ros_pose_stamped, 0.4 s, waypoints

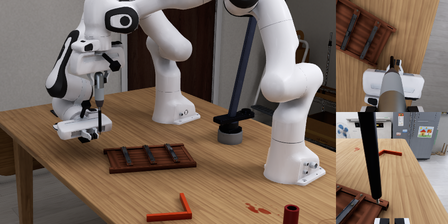R 573 -79 108, -1 98 -20, 100 1 0, 5. L 557 -52 315, 0 1 -100, 99 14 0, 32. Camera 1359 1529 774, -54 -78 -31, -83 56 2
right_pose: {position: {x: 0.5729, y: -0.0788, z: 0.1078}, orientation: {x: -0.545, y: -0.551, z: -0.446, w: 0.448}}
right_gripper: {position: 0.0053}
left_pose: {position: {x: 0.5565, y: -0.0518, z: 0.3145}, orientation: {x: -0.657, y: -0.754, z: -0.003, w: 0.004}}
left_gripper: {position: 0.0321}

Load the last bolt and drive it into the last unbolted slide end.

right_pose: {position: {x: 0.5253, y: -0.1309, z: 0.0878}, orientation: {x: -0.572, y: -0.605, z: -0.381, w: 0.402}}
right_gripper: {position: 0.0000}
left_pose: {position: {x: 0.5093, y: -0.0679, z: 0.2945}, orientation: {x: -0.562, y: -0.827, z: -0.002, w: 0.003}}
left_gripper: {position: 0.0000}
